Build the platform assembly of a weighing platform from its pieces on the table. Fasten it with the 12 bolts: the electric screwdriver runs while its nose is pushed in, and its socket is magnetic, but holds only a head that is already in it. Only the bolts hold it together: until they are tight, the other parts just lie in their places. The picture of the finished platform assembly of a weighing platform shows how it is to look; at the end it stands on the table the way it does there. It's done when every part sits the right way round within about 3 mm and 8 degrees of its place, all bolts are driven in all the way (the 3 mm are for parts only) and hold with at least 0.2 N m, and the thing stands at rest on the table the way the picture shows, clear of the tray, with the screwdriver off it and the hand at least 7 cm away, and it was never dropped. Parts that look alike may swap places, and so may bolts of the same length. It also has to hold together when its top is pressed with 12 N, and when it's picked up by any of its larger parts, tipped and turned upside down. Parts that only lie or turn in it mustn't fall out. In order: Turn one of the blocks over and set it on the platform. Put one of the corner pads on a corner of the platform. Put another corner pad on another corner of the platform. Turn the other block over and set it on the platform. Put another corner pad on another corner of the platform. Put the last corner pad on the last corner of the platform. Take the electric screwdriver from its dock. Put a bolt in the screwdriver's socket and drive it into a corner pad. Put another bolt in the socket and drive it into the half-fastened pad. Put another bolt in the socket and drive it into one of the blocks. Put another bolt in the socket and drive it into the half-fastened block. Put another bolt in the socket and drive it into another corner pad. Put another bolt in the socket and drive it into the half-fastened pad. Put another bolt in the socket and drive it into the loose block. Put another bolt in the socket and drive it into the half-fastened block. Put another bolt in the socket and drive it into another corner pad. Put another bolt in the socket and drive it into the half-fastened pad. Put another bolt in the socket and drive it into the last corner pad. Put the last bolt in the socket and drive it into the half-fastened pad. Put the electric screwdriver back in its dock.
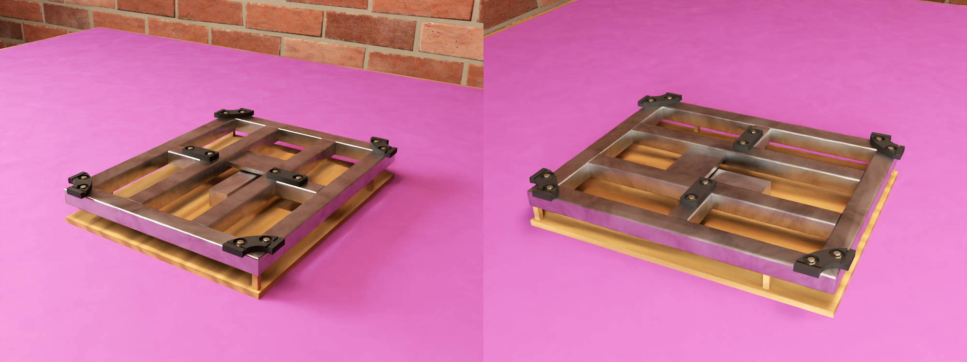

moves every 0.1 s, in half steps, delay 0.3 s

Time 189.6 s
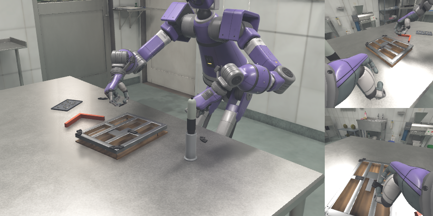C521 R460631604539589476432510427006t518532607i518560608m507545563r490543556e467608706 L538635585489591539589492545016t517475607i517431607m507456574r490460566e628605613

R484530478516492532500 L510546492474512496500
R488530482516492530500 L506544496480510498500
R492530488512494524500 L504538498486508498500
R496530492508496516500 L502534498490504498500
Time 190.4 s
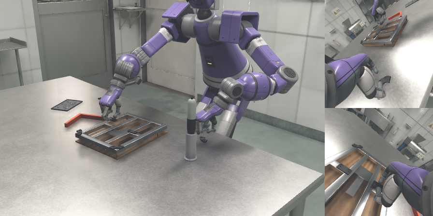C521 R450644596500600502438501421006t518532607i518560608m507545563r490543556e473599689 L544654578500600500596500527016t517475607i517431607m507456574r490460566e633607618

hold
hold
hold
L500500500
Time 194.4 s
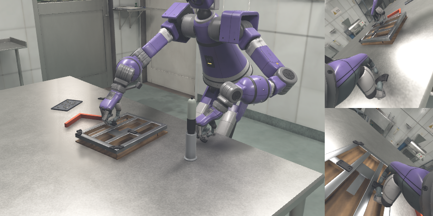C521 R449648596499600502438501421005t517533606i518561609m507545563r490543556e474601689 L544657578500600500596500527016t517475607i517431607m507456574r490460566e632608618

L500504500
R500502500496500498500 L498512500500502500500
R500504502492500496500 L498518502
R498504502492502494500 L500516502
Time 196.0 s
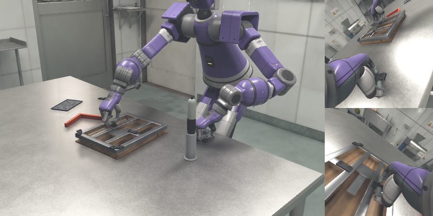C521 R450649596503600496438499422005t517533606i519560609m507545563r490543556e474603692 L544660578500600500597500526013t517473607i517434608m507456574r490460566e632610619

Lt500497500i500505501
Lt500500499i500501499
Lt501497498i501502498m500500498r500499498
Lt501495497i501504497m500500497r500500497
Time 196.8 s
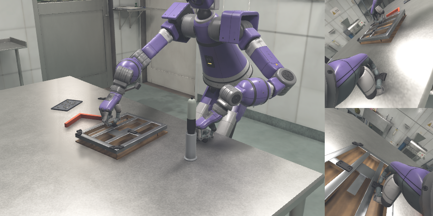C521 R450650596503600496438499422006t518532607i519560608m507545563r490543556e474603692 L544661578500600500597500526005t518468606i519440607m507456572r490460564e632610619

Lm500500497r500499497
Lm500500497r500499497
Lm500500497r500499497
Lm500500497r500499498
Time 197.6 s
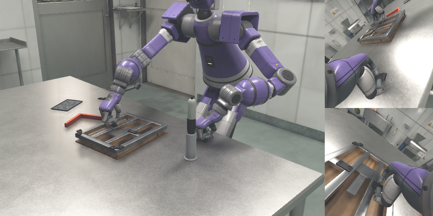C521 R449650596503600496438499422006t518532607i519560608m507545563r490543556e474603692 L544660578500600500597500526005t518468607i518440608m507456565r490458557e632610619

hold
Ri500493496
hold
hold
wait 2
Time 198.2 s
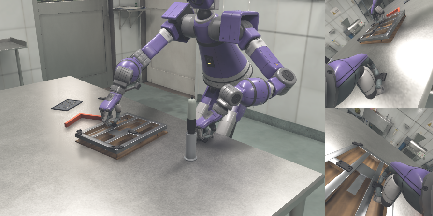C521 R450650596503600496438499422006t518532607i519560608m507545563r490543556e474603692 L544660578500600500597500526005t518468607i518440608m507455563r490457556e632610619

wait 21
Lt499495497
hold
hold
hold
hold
hold
hold
hold
hold
hold
Rt500503498i501496498 L500492500
Rt499500500i500499500 L500474500
Rt500499500i500501500 L494448502e502488490
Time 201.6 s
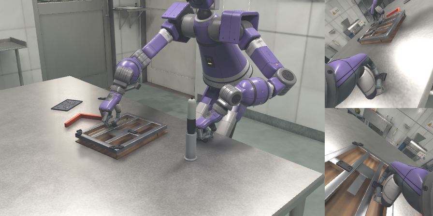C521 R450650596503600496438499422006t518532607i518560608m507545563r490543556e474603692 L544660578500600500597500526005t518468607i518440608m507455563r490457556e632610619

Rt500498500i500502500 L488424504500502500500
R500500500t500497500i499503500 L474418510500504500500
R500494500t500496500i499504500 L450420521500506500500
R500488500t500494500i499507500m500499505r500498504 L428438531500506500500
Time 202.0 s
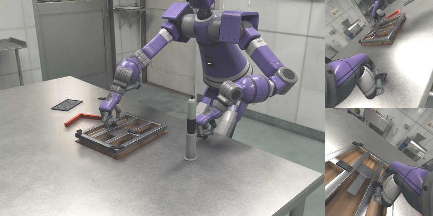C521 R450650596503600496438499422006t517532607i518560608m507545563r490543556e474603692 L544655579500600500597500526005t517468607i518440608m507455563r490457556e632608618

R498482500t500496500m500498507r500499505 L414462537500508500500
R498470500m500498507r500499505e488486502 L407482539500510498500
R500454502i500501499m500500506r500499506 L403498539498510500500
R494440518500496500500m500500505r500499505 L405510539498508500500
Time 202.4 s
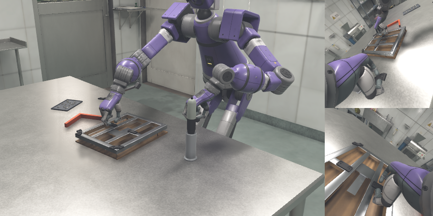C521 R450649596503600496438499422013t517527607i517565608m507545564r490542557e473603692 L534638583500600500597500522005t517468607i518440608m507455563r490457556e625607612

R485436548500494500500 L416522535498508500500
R479448574500490500500r500500502 L436532527
R473466594502486500500 L456544519498504500500
R471484600502480500500e455502599 L478544508
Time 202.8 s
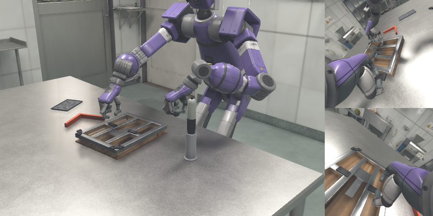C521 R449641596503600496438499421016t517525607i517569608m507544572r490540563e470600694 L515637591501600499599499516005t517468607i518440608m507455563r490457556e605613610

R471494602502476500500 L492538502500500502500
R469498604502472500500 L500524500
R469502602502468500500 L502510500
R467502606502466500500
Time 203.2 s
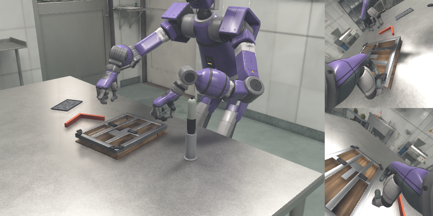C521 R444631616502600497447498415016t517525607i517569607m507543574r490540566e460601712 L503645596502600498599498512005t517468607i518440608m507455563r490457556e596617612

R469502606502468500500
R467500608502470500500
R469500602502474500500
R471500594502478500500
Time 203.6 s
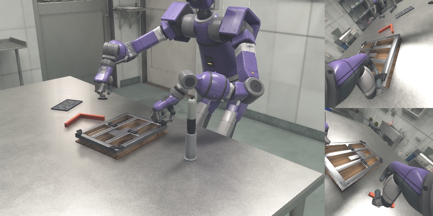C521 R437631638502600498467499406016t517525607i517569607m507543574r490540566e455599734 L503649596501600498599499512005t517468607i518440608m507455563r490457556e597618613

R473502588502482500500
R479502572500486500500e507466560
R483502560500490500500
R489502540
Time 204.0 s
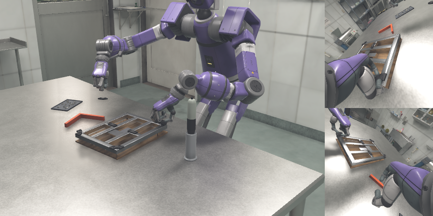C521 R431631661501600499487499401016t517525607i517569607m507543574r490540566e455593755 L503649596501600498599499512005t517468607i518440608m507455563r490457556e597618613

hold
R498500504
hold
hold
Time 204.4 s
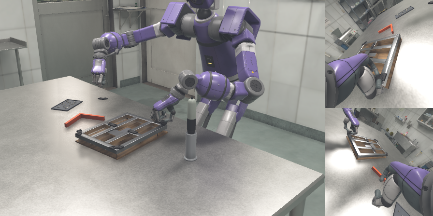C521 R428631674500600499494499400016t517525607i517569607m507543574r490540566e456587766 L503649596501600498599499512005t517468607i518440608m507455563r490457556e597617613

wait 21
L498500500502500500500
L498504500504500500500
L500506500506500502500
L500506500
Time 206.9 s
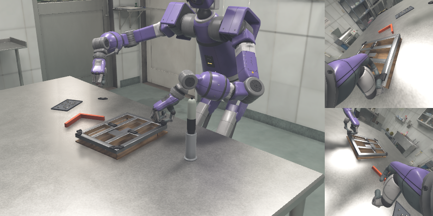C521 R427631674501600499494500400016t517525607i517569607m507543574r490540566e456587766 L503649596501600498599499512005t517468607i518440608m507455563r490457556e597617613

L500506500
L500506500
L500506500
hold
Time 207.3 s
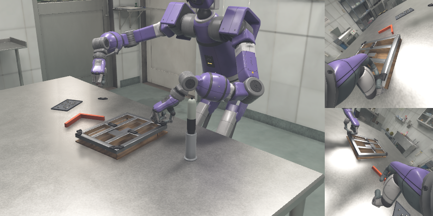C521 R427631674501600499494500400016t517525607i517569607m507543574r490540566e456587766 L503650596500600501599500512005t517468607i518440608m507455563r490457556e597618614

hold
hold
hold
hold
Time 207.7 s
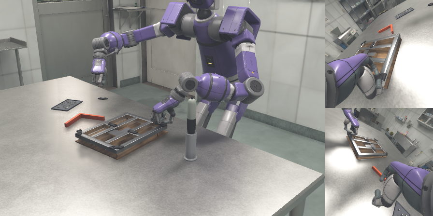C521 R427631674501600499494500400016t517525607i517569607m507543574r490540566e456587766 L503651596500600501599500512005t517468607i518440608m507455563r490457556e597618614

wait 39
Li501508496
hold
hold
hold
hold
hold
hold
hold
hold
hold
hold
hold
hold
hold
hold
hold
hold
Lt500497498i501506497
Lt500499499i500502499
Lt500501500i500499500
Lt500502500
Lt500503500i500498500
Lt500503500i500497500
Lt500505500i499492500m500500502r500501502
Li499491500m500501506r500501505
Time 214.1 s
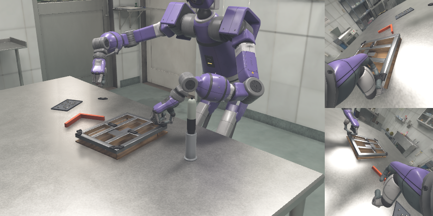C521 R427631674501600499494500400016t517525607i517569607m507543574r490540566e456587766 L502651596500600501599500512007t517469607i518440608m507455563r490457556e597618614

Li499493500m500502507r500503506
Li500498500m500501507r500502506
Li500501500m499500505r500501505
Lm499500504r500500504
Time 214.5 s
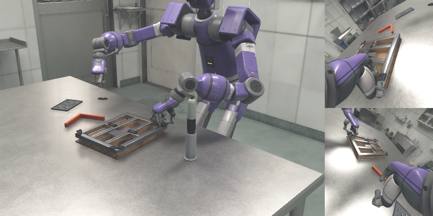C521 R427631674501600499494500400016t517525607i517569607m507543574r490540566e456587766 L502651596500600501599500512015t517474607i517432608m507456565r490458558e597618614

hold
L500496500m500500501
L500492500
L500486500
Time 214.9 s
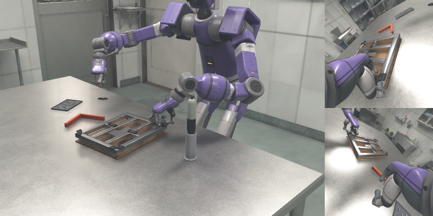C521 R427631674501600499494500400016t517525607i517569607m507543574r490540566e456587766 L502651596500600501599500512016t517475607i517431608m506457573r490460565e597618614

L500478500
L500462498502500500500
L502446498504500500500
L512428492514500502500
